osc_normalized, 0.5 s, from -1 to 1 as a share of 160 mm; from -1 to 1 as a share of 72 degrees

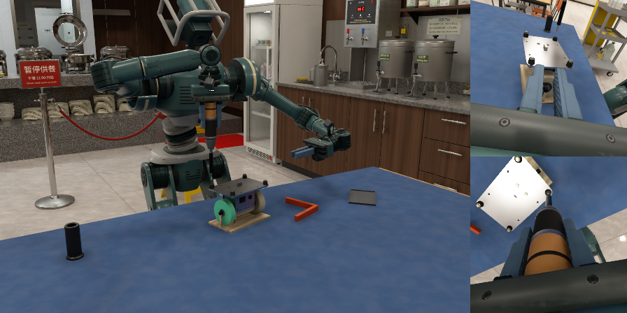R 402 -109 328, 0 0 -100, -26 -97 0, 36. L 430 203 196, 0 -99 -12, -100 0 0, 13. Base. Camera 1632 -723 590, -84 48 -26, 50 87 -1

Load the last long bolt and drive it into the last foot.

[-0.005, 0.010, -0.083, 0.000, 0.000, 0.000, 0.46, 0.000, 0.000, 0.000, 0.000, 0.000, 0.000, 0.76, 0.000, 0.000, 0.000]
